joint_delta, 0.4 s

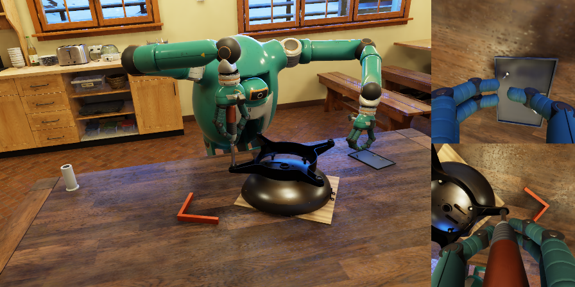R joints 105 78 -74 103 104 -93 139, 479 -271 264, 1 -1 -100, 0 -100 1, 18, tips 0 -19 146, 12 16 146, -12 17 146. L joints 70 83 -72 110 -93 60 131, 440 308 37, 5 -15 -99, 7 99 -15, 9, tips 0 14 130, 12 -13 131, -12 -13 131. Torso joints 446. Base. Camera 1248 -638 614, -85 34 -41, 41 91 -8

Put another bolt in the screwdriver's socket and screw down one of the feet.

R499505501509500502503485t500519492i500488496m500483493 L500501500501500500500500t500500500i500499500m500499500 B500500500
